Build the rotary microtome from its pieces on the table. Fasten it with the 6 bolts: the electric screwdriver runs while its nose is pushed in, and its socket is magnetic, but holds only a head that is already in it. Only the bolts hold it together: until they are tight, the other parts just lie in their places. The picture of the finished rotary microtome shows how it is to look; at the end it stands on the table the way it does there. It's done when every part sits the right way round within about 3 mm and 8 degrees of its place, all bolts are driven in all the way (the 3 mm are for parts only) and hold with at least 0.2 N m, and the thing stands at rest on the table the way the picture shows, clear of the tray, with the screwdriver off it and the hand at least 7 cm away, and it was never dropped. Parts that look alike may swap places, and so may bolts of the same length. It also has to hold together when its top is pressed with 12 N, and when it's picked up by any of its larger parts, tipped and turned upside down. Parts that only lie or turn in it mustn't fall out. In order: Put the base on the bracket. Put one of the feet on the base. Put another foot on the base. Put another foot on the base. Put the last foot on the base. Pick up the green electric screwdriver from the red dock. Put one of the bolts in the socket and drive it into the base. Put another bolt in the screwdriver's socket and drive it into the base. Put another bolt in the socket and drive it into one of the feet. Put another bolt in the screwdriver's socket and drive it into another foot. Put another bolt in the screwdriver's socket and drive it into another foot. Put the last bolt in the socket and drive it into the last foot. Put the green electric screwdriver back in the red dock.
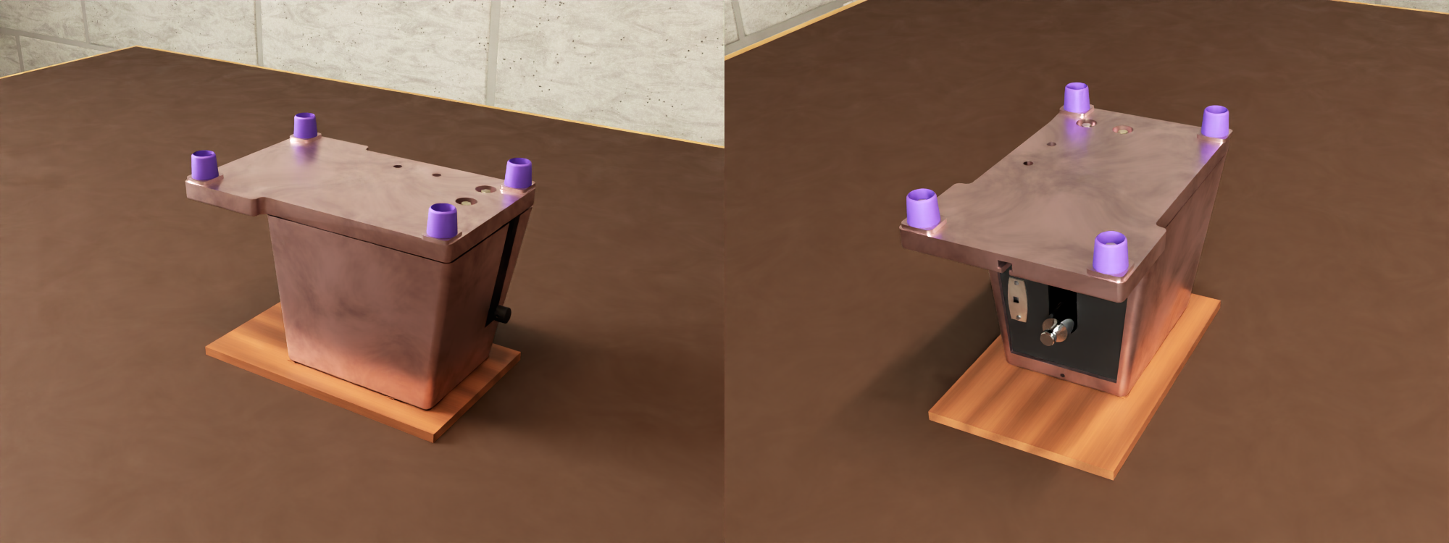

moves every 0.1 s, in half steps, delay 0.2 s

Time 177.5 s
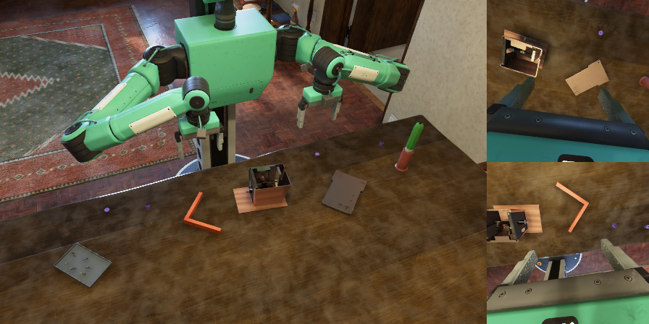C545 R475708471500600500407500463110e392693466 L567700501500600500594500535110e635685549

R499498502 L499498502
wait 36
R501490503 L501490503
R501474503e503478499 L501476503e500478500
R499458502e500458500 L499458502e500460500
R498446504e499446502 L498446504e500446500
R498444504e500446500 L498444504e500446500
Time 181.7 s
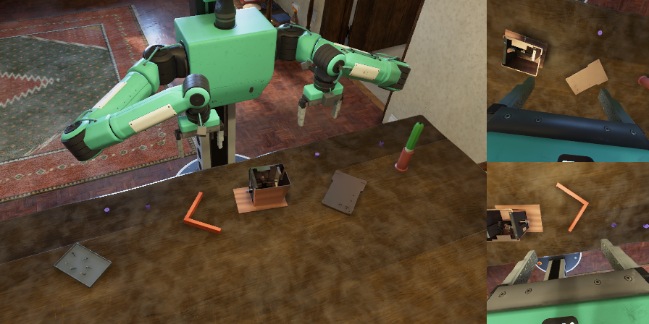C545 R475705471500600500407500463110e392691466 L567696501500600500594500535110e635683549

R499444502e502446501 L499444502e500446500
R499452502e502454501 L499452502
R501466503 L499466502
hold
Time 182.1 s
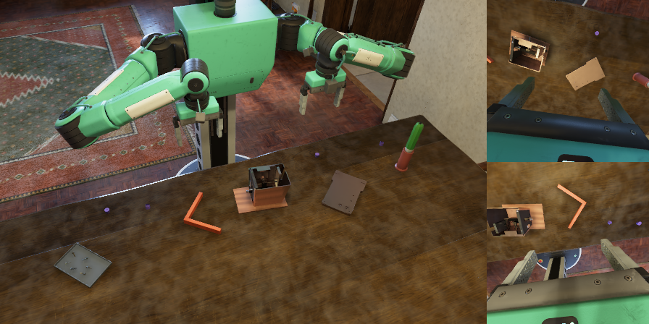C545 R475693471500600500407500463110e392680466 L567685501500600500594500535110e635671549

hold
hold
hold
hold
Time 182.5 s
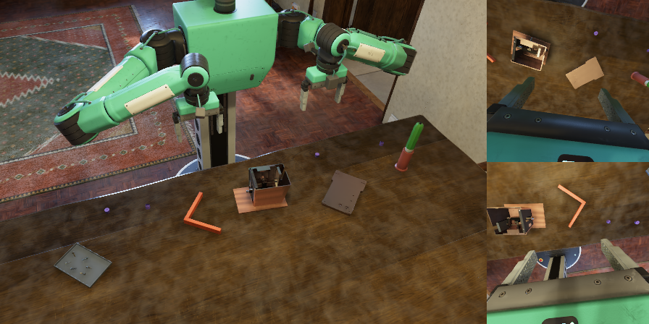C545 R475691471500600500407500463110e392676466 L567682501500600500594500535110e635667549

hold
R499498502
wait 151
R495500502e492494503 L504500502
R485504500e476482511 L511508500500504500500e510490517
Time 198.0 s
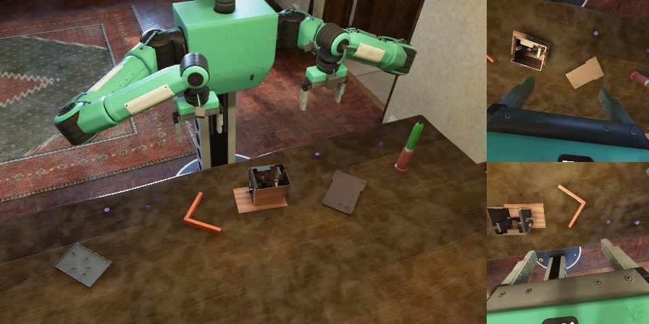C545 R475691471500600500407500463110e392676466 L567682501500600500594500535110e635667549

R470514500e454476521 L523524497500510500500e519482532
R453530504e430476537 L538544492500516500500e524484545
R439548504e415478550 L547562488500522500500e528488551
R434568502 L549580486498528499500e525490552
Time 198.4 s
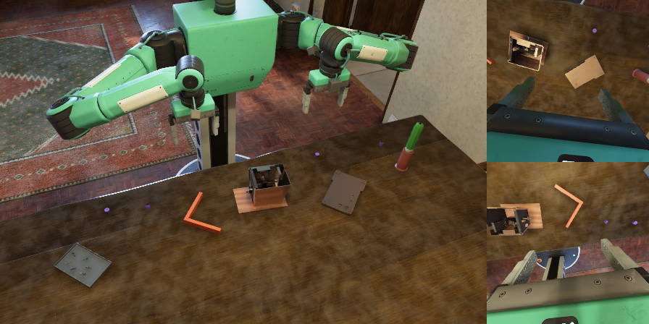C545 R471693471500600500407500464110e387673468 L570686500500600501595500531110e636665552

R437576499e425516557 L545588487498530499500e521504542
R440584498 L540594489500530500500
R444582498500500500460 L535592489500528500500
R447590501500500500460 L534598491500528500500
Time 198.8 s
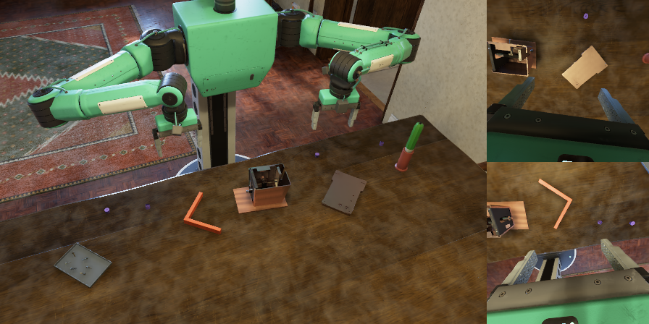C545 R458707471500600500407500463110e370673479 L580703497500600501599500512110e642664562

R450588500498500499460 L535594489498528499500
R449586497498500499460 L535596489498530499500
R449586497500500500462 L534598491497530501500e503534514
R448590499 L534598491499530502500
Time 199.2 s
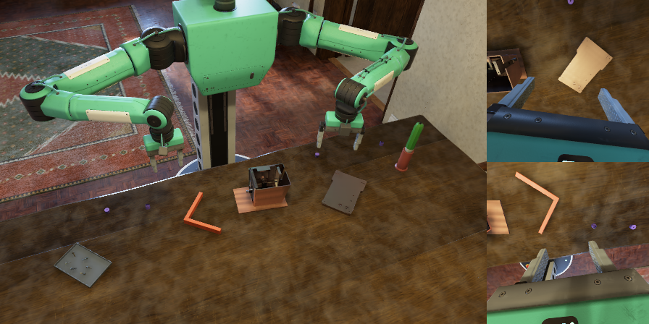C545 R447726470500600500407500463070e358676491 L587723494500600501600500491110e643673567

R448594499 L534596491498528499500
R448590499 L533596490498528499500
R450588500 L531596489498528499500
R454582502 L531588489500524500500
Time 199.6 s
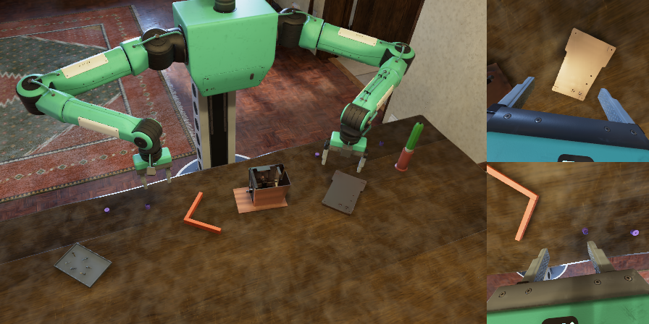C545 R436746469500600500407500463055e351678501 L594744492499600500595501470110e644681569

R462568501 L527572492500520500500
R473548501 L522550494498512499500e497514497
R484528502 L512530498498506499500
R492512503 L506512501
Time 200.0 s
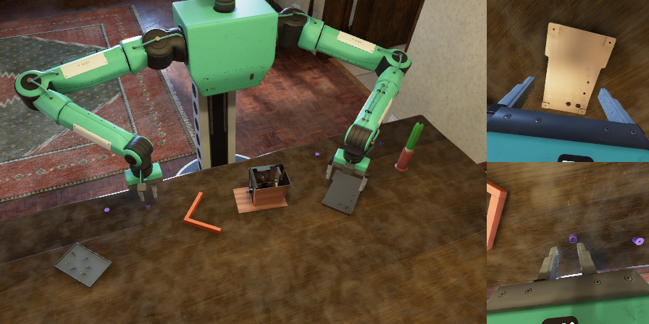C545 R428760469500600500407500463032e347678507 L600760489499600501590501456110e643688570

hold
hold
hold
hold
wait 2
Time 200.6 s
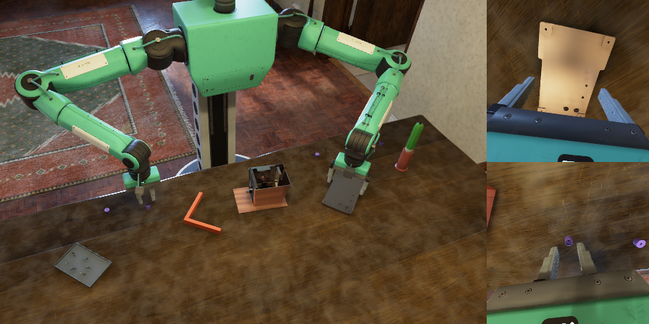C545 R426764469500600500407500463032e347679508 L601764489499600500588501453110e643689570

hold
hold
L499498502500502500500
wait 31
L501502503
L501508503
L501514503
L501520503
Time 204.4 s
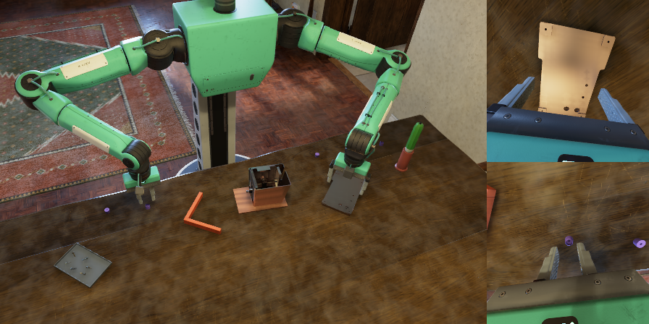C545 R426764469500600500407500463032e347679508 L601764489499600500588501453110e643689570

L501520503
L501518503
L501516503
L501518503
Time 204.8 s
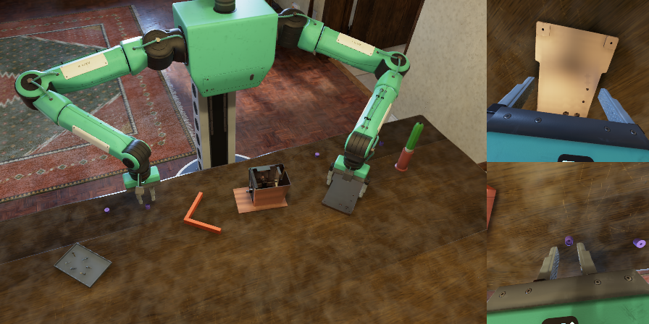C545 R426764469500600500407500463032e347679508 L601768489499600500588501453110e642690570

L501516503
L499512502
L499508502
hold
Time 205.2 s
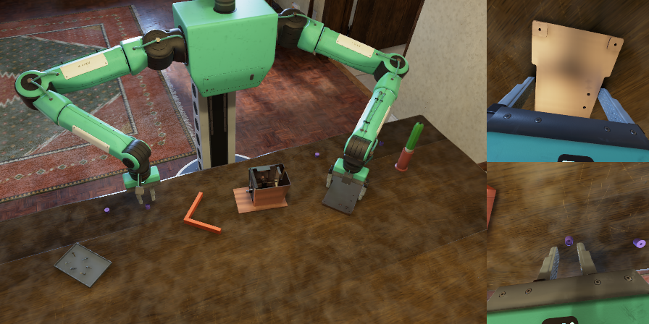C545 R426764469500600500407500463032e347679508 L602771489499600500588501453110e642692569

hold
L501498503498500499485
hold
hold
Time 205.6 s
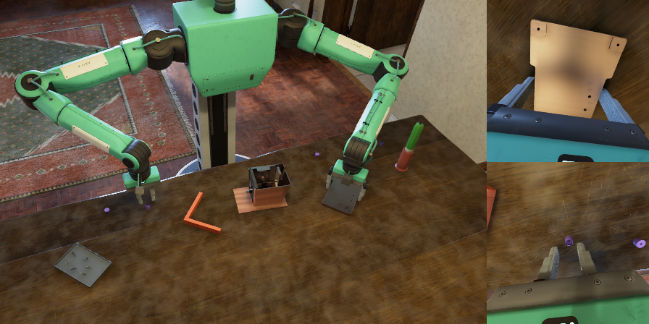C545 R426764469500600500407500463032e347679508 L601773489499600500588501453110e642693569

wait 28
L499494502
L499488502
L496472500500498500500
L492450499500490500500
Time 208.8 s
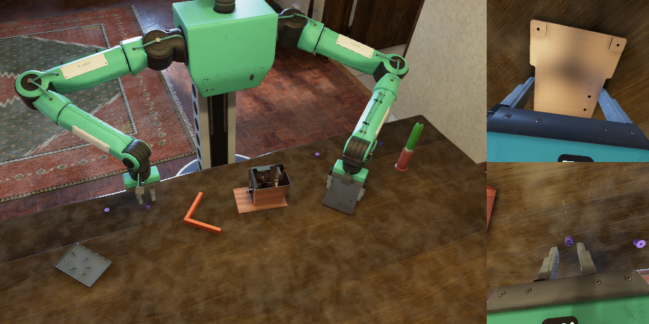C545 R426764469500600500407500463032e347679508 L602773489500600500588500453105e642693570

L485428495500478500500e503474493
L477418492500466500500
R499498502 L467418486500456500500
L463426480500448500500
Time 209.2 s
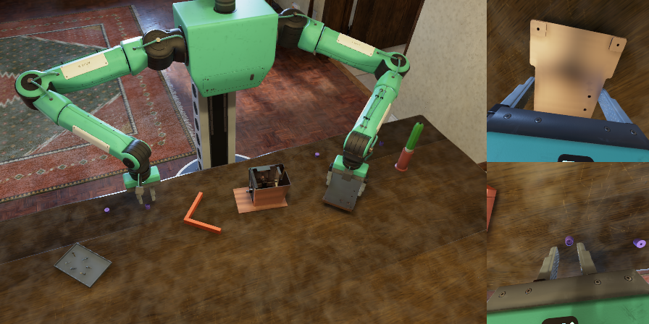C545 R426764469500600500407500463032e347679508 L600765489500600500591500460105e642690569

L458430475499446502500e488482462
L457438473497446501500
L453444473498446499500
L447446473500444500500
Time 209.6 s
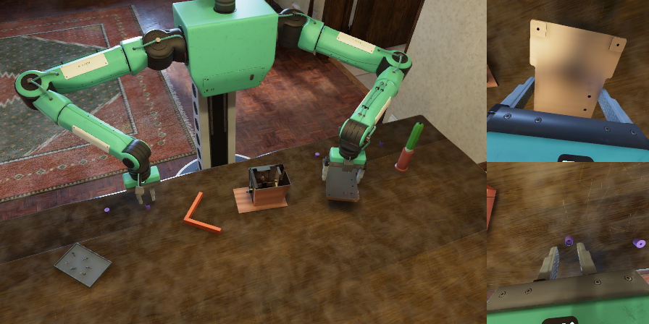C545 R426764469500600500407500463032e347679508 L594752486500600500599500490105e641686564

L443450471500446500500
L438454467500446500500e469488441
Re503496493 L436460466500446500500
L437466464500446500500
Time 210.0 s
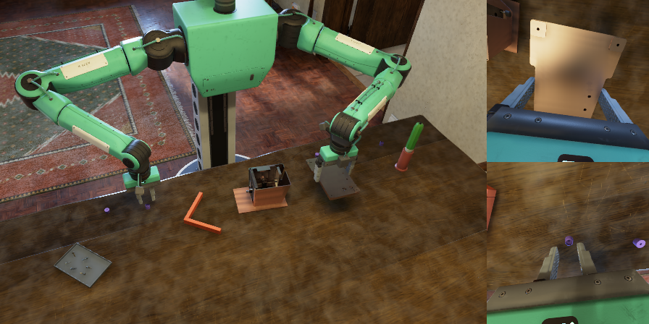C545 R426764469500600500407500463032e347679508 L582740479500600500594500534105e637684554

L437470464497446501500
L433476464497446501500
L431478464499446502500
L431484464500446500500e447496442
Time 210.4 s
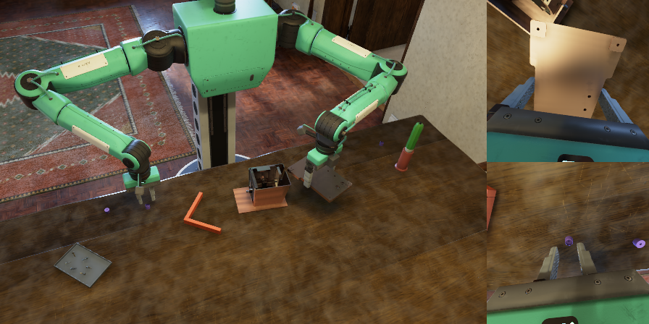C545 R426764469500600500407500463032e347678507 L569733471500600500574499568105e629682542

L432488466500446500500
L434492467498446499500
L433500469498446499500
L432504471500444500500
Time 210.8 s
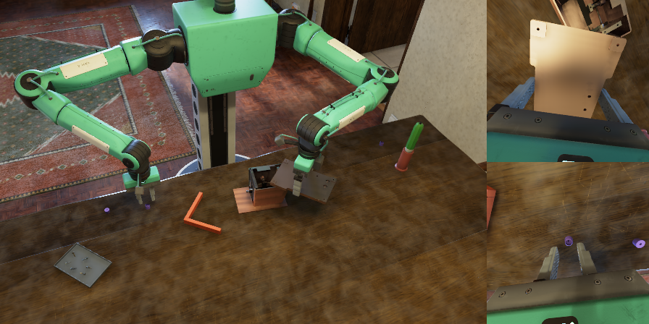C545 R426764469500600500407500463032e347678507 L554731463500600501542499591105e618682530

L430512476499446502500e441510459
L429518482497452501500
L437520490498462499500
L454516495500472500500
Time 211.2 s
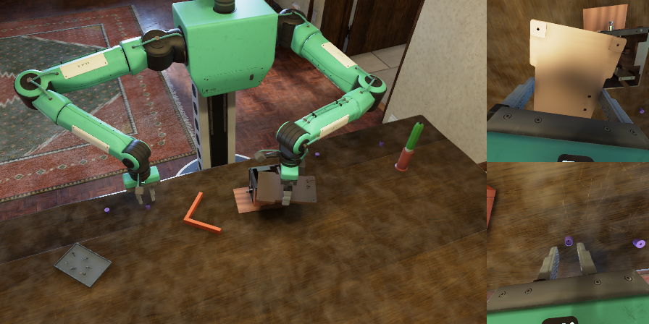C545 R426764469500600500407500463032e347677507 L539733456500600501503499600105e606684521

L474508500499484502500
L489500504
hold
L501494503500500500500
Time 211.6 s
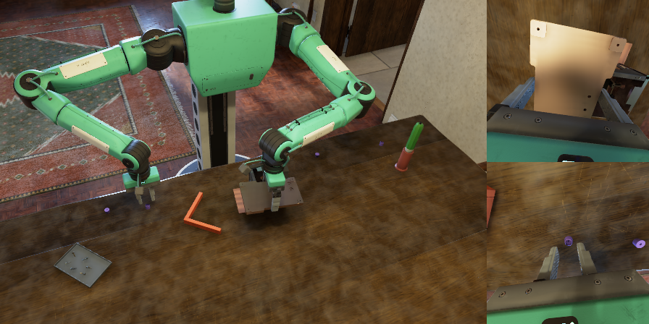C545 R425764469500600500407500463032e347677507 L529737454500600501481499598105e598687516

hold
hold
hold
hold
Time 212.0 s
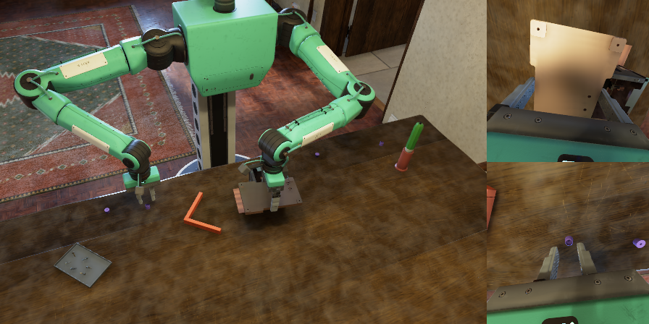C545 R426764469500600500407500463032e347677507 L529737454500600501481499598105e598687516

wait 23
L500494504
L499494513
L496494524500498500500
L491496546e515500506
L487498566
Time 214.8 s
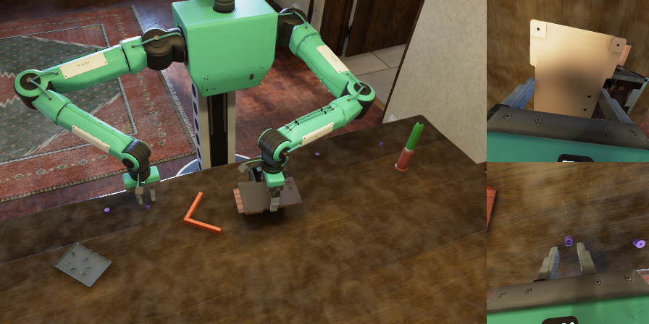C545 R426764469500600500407500463032e347677507 L529737454500600501481499598105e599687517

L486500577498500499500
L488500578
L489504571
L487506560
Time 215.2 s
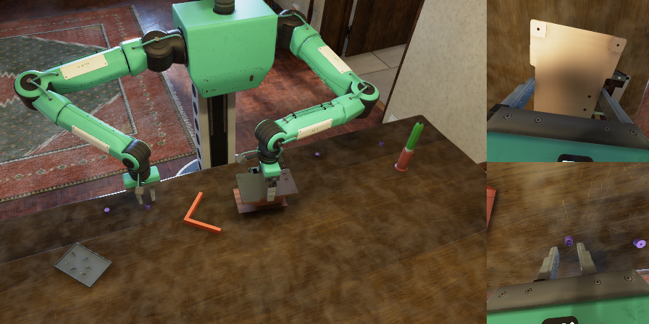C545 R426764469500600500407500463032e347678507 L526738464500600500480500598105e603688519

L489508545
L494510534
L498510521e501502503
L500508511
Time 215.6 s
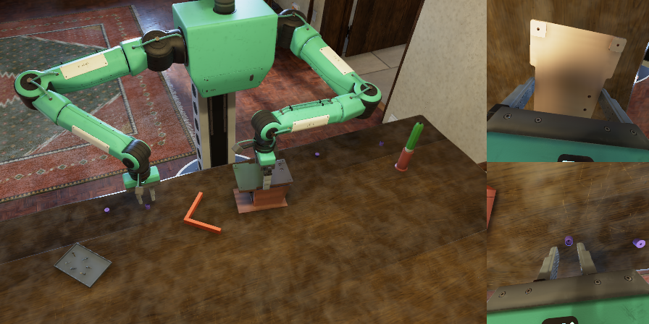C545 R426764469500600500407500463032e347678507 L523740479500600500480500598105e606692522

L500506504
L501506503
L501504503
L501504503
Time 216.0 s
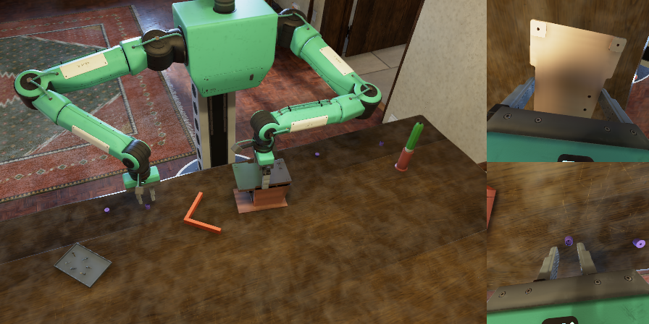C545 R426764469500600500407500463032e347678507 L523743481501600500480500598105e606693523

L501502503
L501500503
hold
hold
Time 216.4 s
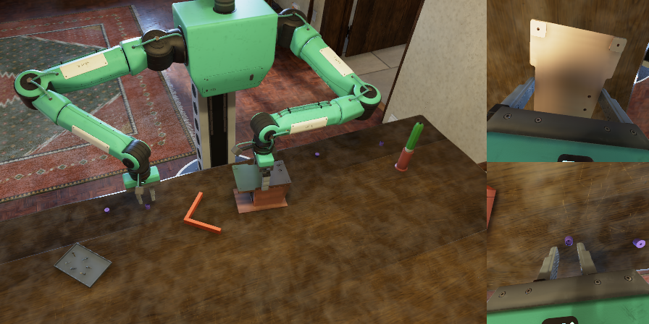C545 R426764469500600500407500463032e347678507 L523745481500600500480500598105e606694523

hold
hold
L500498500
hold
hold
hold
L502500501
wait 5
L502500501499500497500
hold
hold
hold
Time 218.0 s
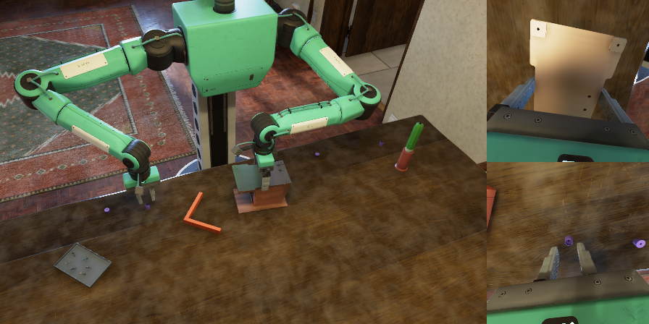C545 R426764469500600500407500463032e347678507 L523745481500600500480500598105e606694523

hold
L502498501
hold
hold
L500496500
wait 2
L501498498
hold
L502498501
L501496503
hold
L498496504
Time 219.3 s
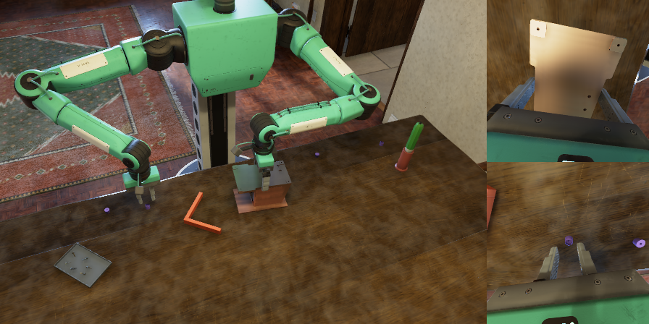C545 R426764469500600500407500463032e347678507 L523745481501600500480500598105e606693523

L497496501
hold
L500496500
L502496501
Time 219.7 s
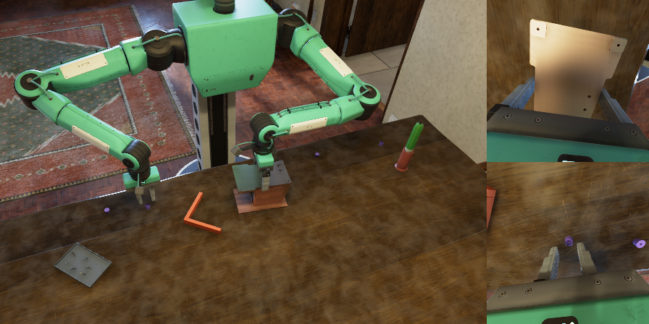C545 R426764469500600500407500463032e347678507 L523745481501600500479500598105e606693523

hold
L503498503
hold
hold
L501500503
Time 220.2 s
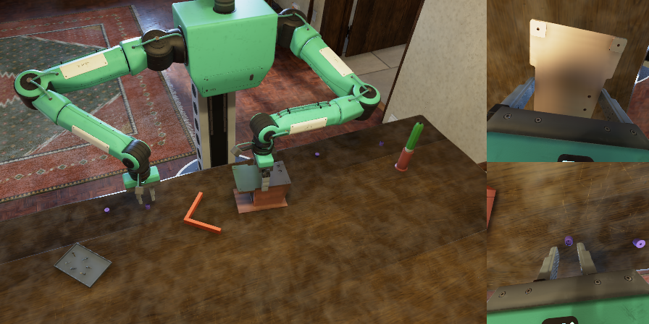C545 R426764469500600500407500463032e347678507 L523745480501600500480500598105e606694523

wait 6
L503498503
hold
hold
L502496505
hold
L498496504
L497496501
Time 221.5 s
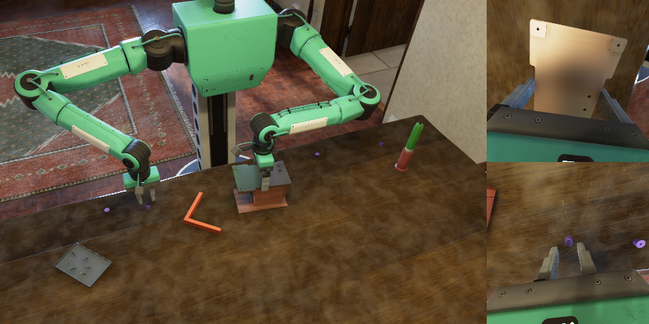C545 R426764469500600500407500463032e347678507 L523745481501600500480500598105e606694523

L497496497
L499496497
L503496499
hold
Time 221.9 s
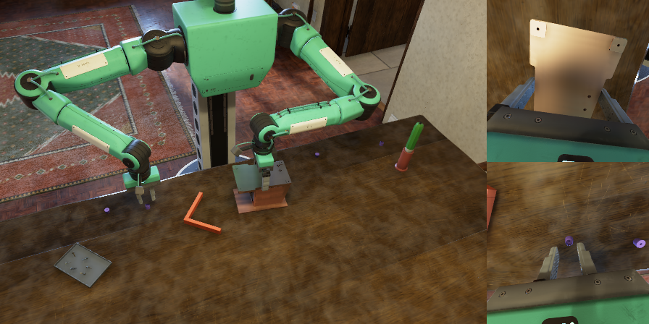C545 R426764469500600500407500463032e347678507 L523745481501600500480500598105e606694523

L503496503
L501496503
L498496504
L497496501
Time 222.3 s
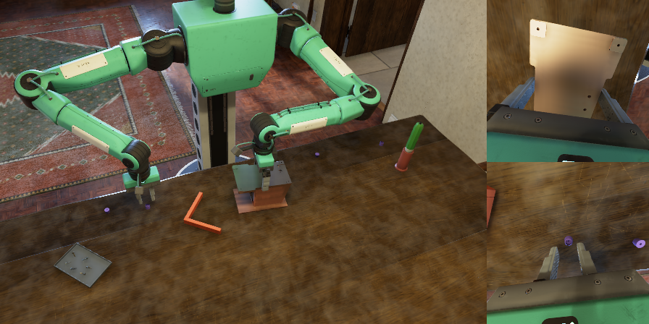C545 R425764469500600500407500463032e347678507 L523745481501600500480500598105e606694523

L496496498
hold
L499498497
hold
L500498500
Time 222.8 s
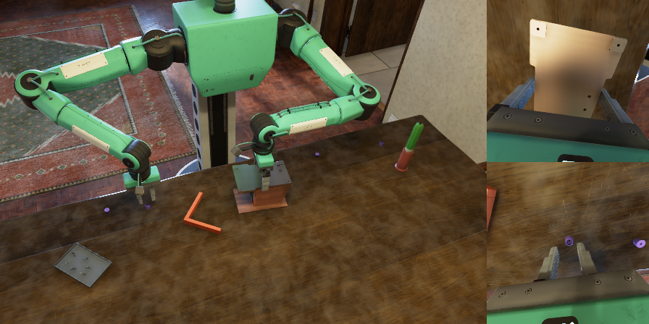C545 R426764469500600500407500463032e347678507 L523745481501600500480500598105e606694523

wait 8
L500502500500498500514
hold
hold
hold
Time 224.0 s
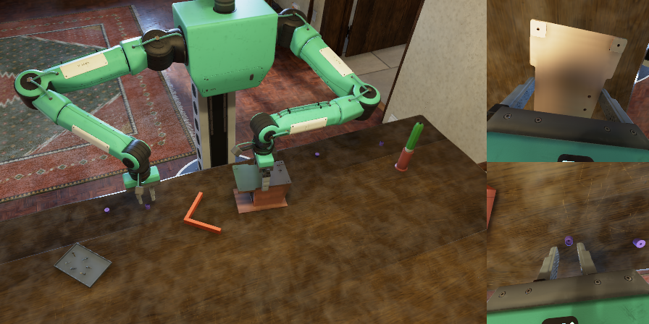C545 R426764469500600500407500463032e347678507 L523745481501600500480500598110e606694523

hold
L501496503
hold
hold
hold
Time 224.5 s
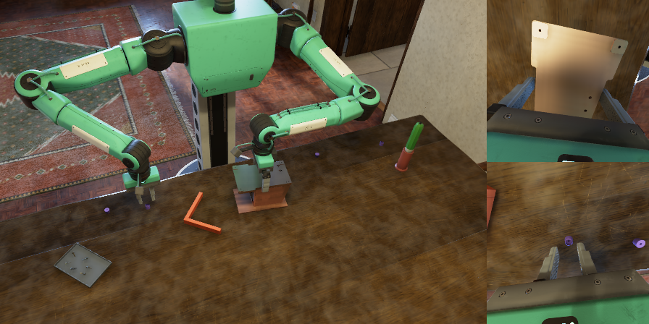C545 R426764469500600500407500463032e347678507 L523745481501600500479500598110e606694523

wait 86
R502500501 L501494503
R500504500 L503486503
R498510499 L513476501498502499500
R499514497497500501500 L529466499497504497500
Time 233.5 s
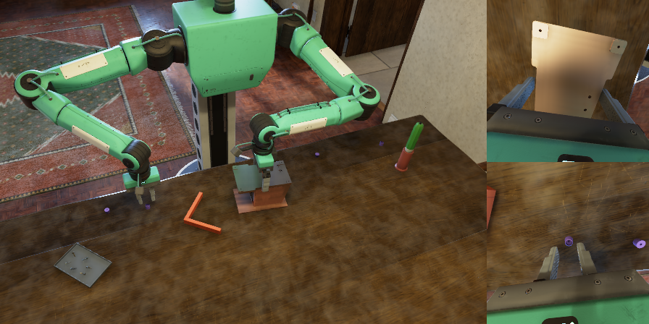C545 R426765469500600500407500463032e347678507 L523744481501600500479500598110e606694523

R501514498 L555466500497508492500
R502512501 L579474504497510486500e542464525
R499512502 L593488516496514483500
R499514502 L598498531495516481500
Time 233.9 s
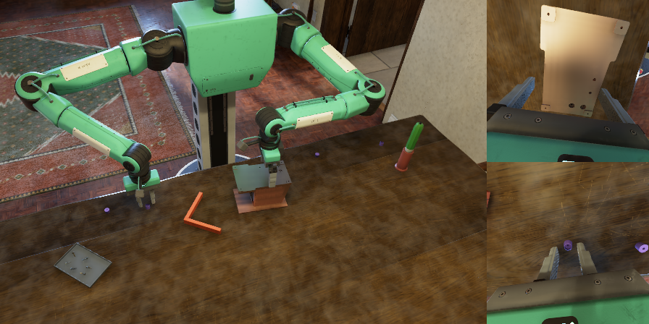C545 R425768468500600499407500463032e348679506 L531739480505600498483502599110e609690524

R499516502 L596510546494518478500
R499514502 L590518554495518476460e553484549
R501510503500500500500 L585524561498518475460
R501504503500500500479 L581530565500516476460
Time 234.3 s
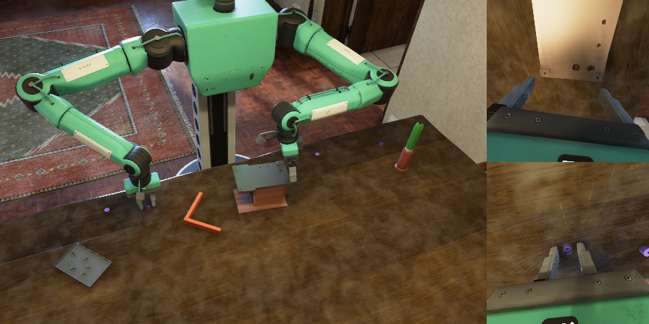C545 R425771468500600499407500463032e348679505 L550739487519598493496508600110e621685533

L574532571499516478460
L567534577499516478464e535500550
L560534578500516476500
L555536580502516475500
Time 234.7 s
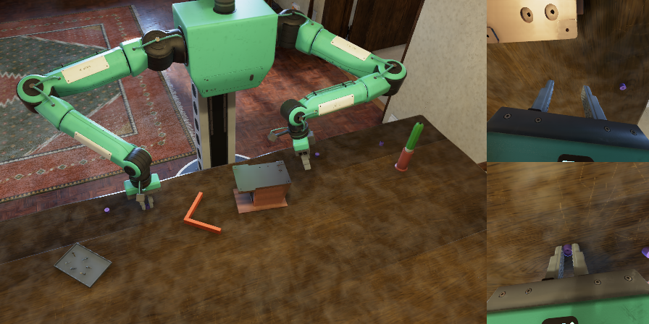C545 R425772468500600499407500463015e348681505 L567746501534593489509509599037e631684545

R501498503500500500495 L548540586502516475500
R501498503500500500504 L538544593501514477500e514520534
L527546594501514477500
L516544594502512479500
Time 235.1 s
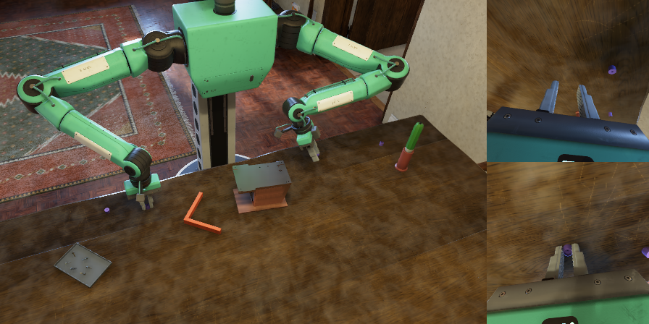C545 R425772468500600499407500463015e348681505 L577754518548586484522505597033e637686554

L505536579503510484500e493536506
L500524556502506490500
L497512532501502494500
hold
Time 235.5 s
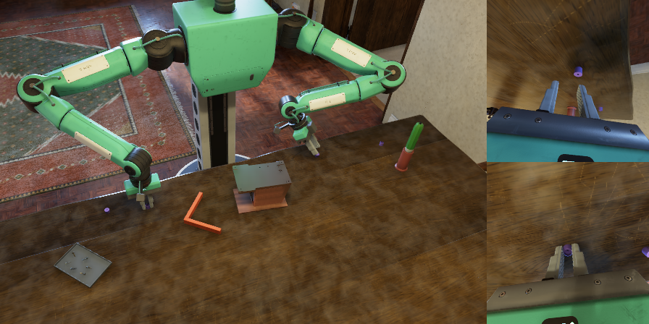C545 R425772469500600499407500463015e348680505 L580762535558579481531501595033e637692558

hold
hold
L501500503
hold
hold
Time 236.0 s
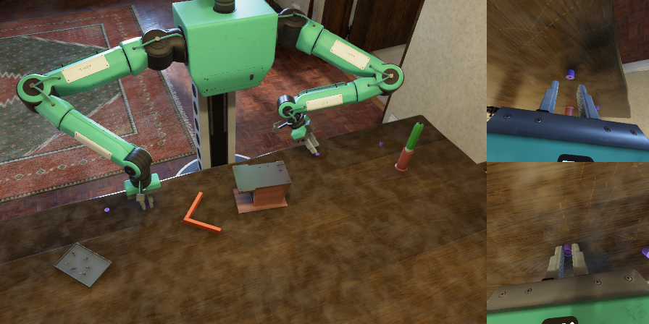C545 R425772468500600499407500463015e349680505 L580764537559578481531500595033e636695558

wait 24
R502492501
R506484502
R519470506500502500500
R532456512500504500500
R554444517500506500500
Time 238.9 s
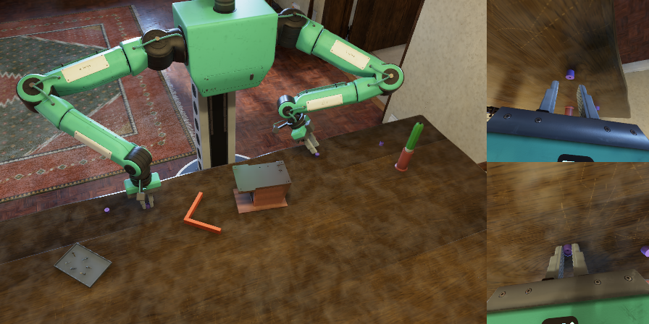C545 R426771468500600499407500463015e348680505 L580764537559578481531500595033e636695558

R570438519500508500500
R583436520500508500500
R589438525500508500500
R594440530500510500500
